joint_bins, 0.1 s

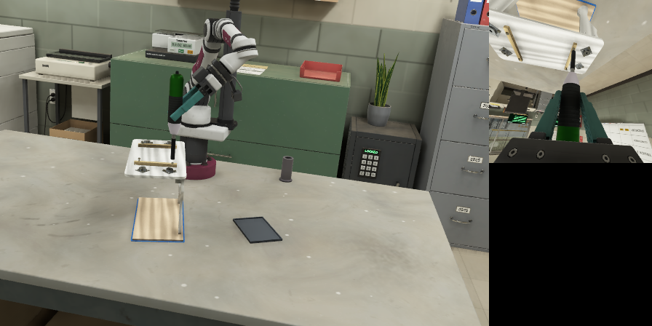R joints -29 34 66 -77 102 66, 491 74 335, 32 -64 -70, 89 45 0, 35. Camera 1778 473 669, -94 -15 -32, -19 98 9

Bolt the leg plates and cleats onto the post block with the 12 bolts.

128 128 129 128 127 129 1
